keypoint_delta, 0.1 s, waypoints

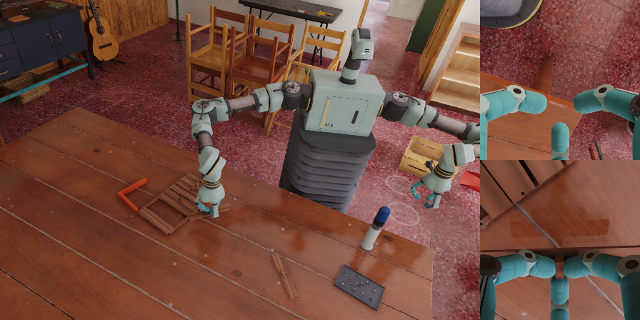R -37 942 813, 0 100 0, 99 0 -13, 8, tips 0 -13 133, 11 6 133, -9 5 132. L 782 857 848, 2 100 3, 90 -3 43, 29, tips 0 23 133, 19 -12 133, -19 -11 133. Base. Camera 997, 5 64 77, 100 -8 0

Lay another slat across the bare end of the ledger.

R394499504509500511490500489t500503498i499498499m501499499 L501500501495501496503500500t500500500i499501500m500500500
